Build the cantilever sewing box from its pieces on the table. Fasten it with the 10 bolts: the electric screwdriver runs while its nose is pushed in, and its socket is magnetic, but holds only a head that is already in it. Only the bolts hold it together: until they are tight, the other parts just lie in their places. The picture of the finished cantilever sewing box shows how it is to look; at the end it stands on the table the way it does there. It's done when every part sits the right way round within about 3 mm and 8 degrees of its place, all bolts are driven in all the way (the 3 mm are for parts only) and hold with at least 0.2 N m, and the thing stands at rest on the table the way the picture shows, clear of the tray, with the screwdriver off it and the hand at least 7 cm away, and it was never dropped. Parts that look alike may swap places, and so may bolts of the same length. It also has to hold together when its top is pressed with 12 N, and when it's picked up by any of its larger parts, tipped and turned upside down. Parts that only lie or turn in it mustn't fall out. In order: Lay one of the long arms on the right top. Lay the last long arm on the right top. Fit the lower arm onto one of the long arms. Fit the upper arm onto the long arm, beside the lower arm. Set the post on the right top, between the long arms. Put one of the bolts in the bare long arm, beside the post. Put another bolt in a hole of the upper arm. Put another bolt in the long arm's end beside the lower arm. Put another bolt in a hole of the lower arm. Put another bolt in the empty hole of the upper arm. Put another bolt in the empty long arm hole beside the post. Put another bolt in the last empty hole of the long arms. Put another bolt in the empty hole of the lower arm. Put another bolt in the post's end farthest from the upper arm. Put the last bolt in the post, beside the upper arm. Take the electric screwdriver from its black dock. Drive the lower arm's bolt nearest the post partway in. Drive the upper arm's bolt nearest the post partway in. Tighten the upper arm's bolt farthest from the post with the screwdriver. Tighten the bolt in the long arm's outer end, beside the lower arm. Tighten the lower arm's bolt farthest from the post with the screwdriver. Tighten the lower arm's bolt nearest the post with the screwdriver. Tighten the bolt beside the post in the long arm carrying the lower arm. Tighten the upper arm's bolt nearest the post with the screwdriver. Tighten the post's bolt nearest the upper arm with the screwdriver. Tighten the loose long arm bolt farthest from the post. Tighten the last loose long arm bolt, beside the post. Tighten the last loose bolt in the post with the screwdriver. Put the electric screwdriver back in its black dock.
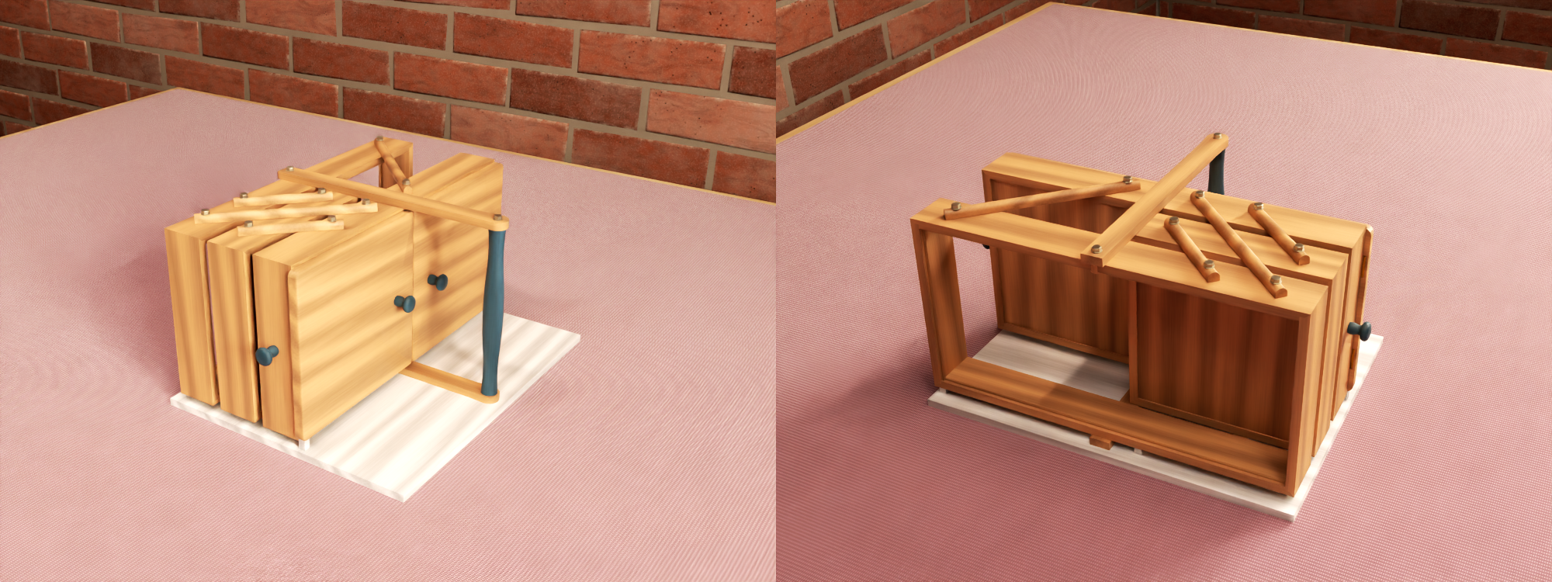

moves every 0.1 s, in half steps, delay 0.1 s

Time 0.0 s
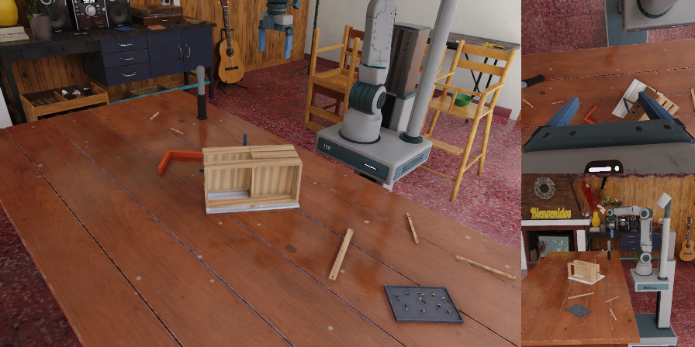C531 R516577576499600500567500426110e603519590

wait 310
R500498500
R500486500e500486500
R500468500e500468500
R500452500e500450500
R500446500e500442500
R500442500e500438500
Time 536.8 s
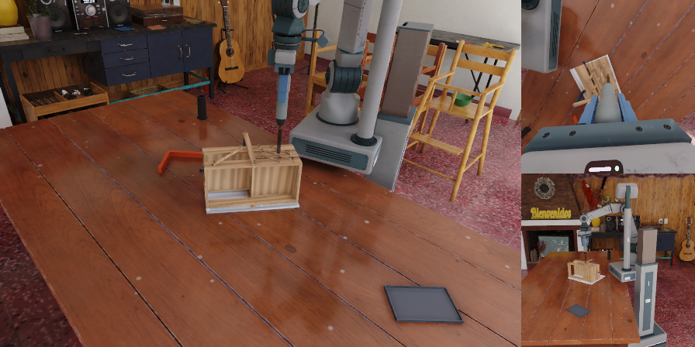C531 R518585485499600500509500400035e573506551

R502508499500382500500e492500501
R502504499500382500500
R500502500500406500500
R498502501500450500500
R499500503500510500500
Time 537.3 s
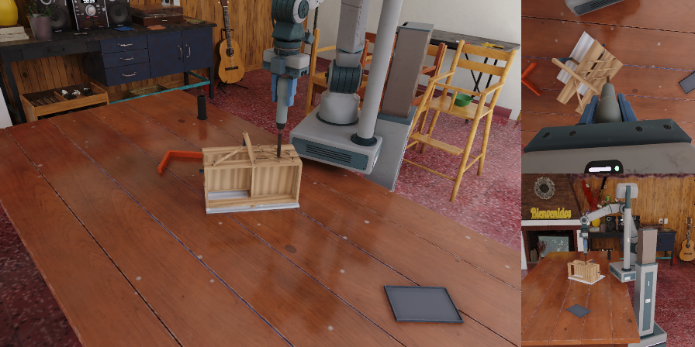C531 R518587484500600500585500447035e571506551

R501500502500568500500
R500498500500604500500
R500498500500618500500e514504486
R499498498500618500500
R501500497500618500500
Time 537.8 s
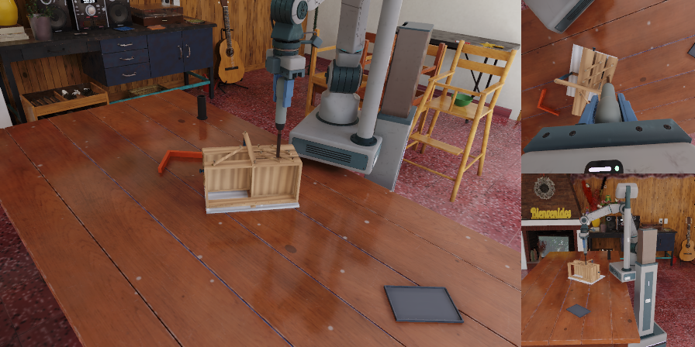C531 R518587485500600500531500405035e574506549

R500500500500618500500
R501500502500618500500e517504487
R501500502501594502500
R500500500501550502500
hold
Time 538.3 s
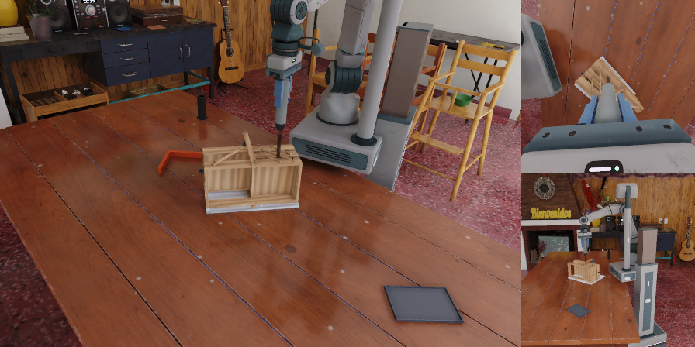C531 R518588485500600501443501418035e577507547

R498500501
hold
hold
hold
R500494500
R498488501
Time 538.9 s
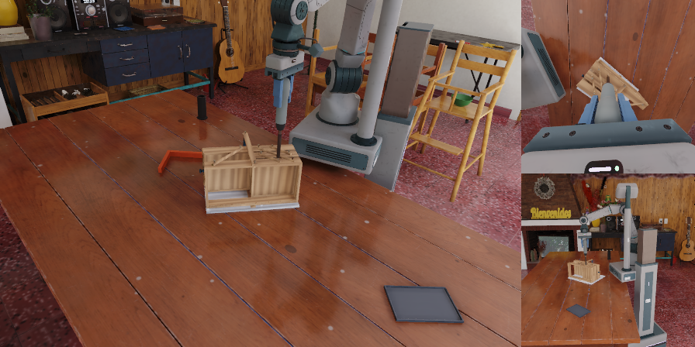C531 R518588485500600501441501419035e577507547

R496480501
R496474501
R496472501
R497476503
R499486503
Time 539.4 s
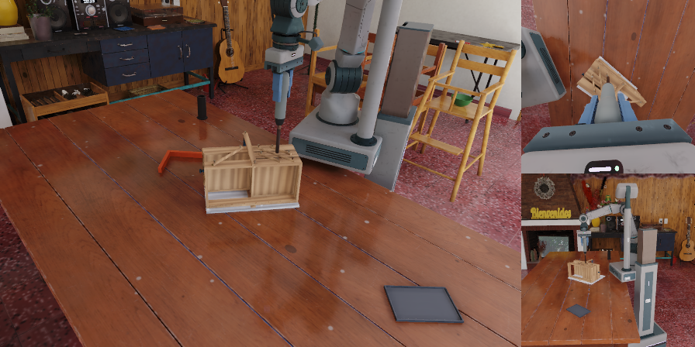C531 R517583485499600501441500419035e576507548

hold
hold
hold
hold
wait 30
R503500501500480500500
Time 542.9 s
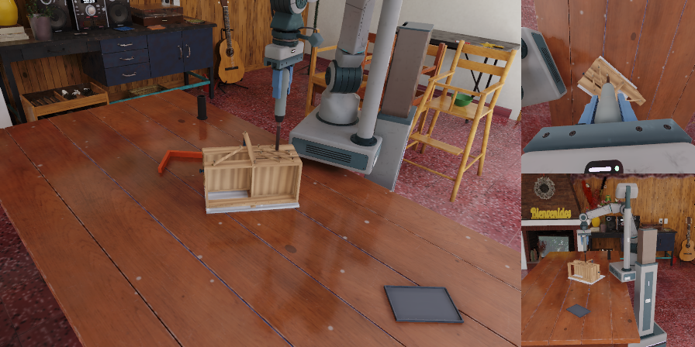C531 R517582485499600501441500419035e576507548

R506506500500436500500
R509514501500400500500
R506518500500384500500
R503516501499382498500e491498503
R500510500500382500500
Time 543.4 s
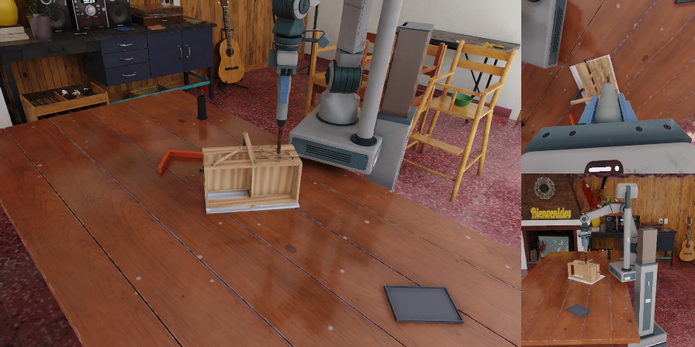C531 R518585485499600500517500401035e574506550

R500508500500382500500
R502506499500380500500
R502504499500402500500
R500502500500446500500
R501500502500504500500
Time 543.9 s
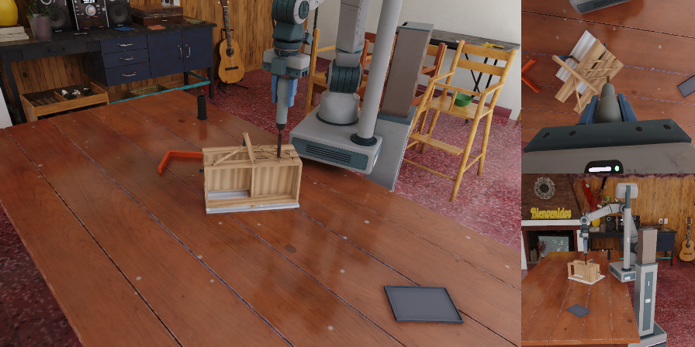C531 R518587484499600500586500448035e571506552

R501498502500562500500e510502492
R501498502500602500500
R500498500500616500500
R500498500500618500500
R500498500500618500500e514504486
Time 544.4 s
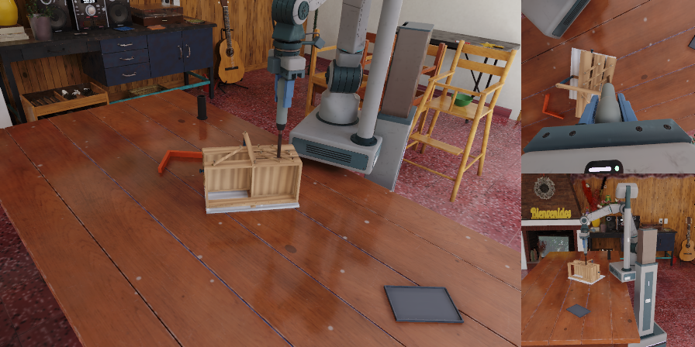C531 R518588485500600500523500403035e573506550

R500498500500618500500
R502500499500618500500
R500500500500598500500
R500500500500556500500
hold
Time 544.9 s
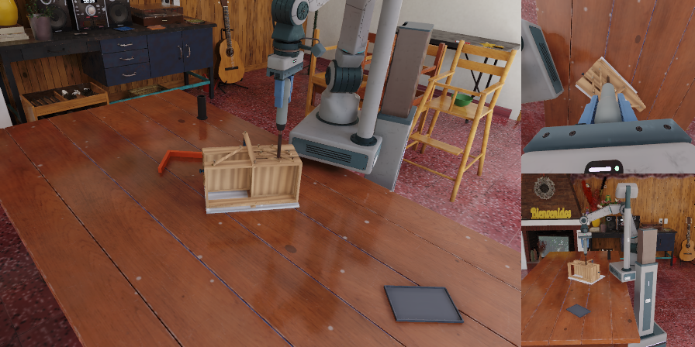C531 R518588485500600501441501419035e576507547

hold
hold
hold
hold
R500502500
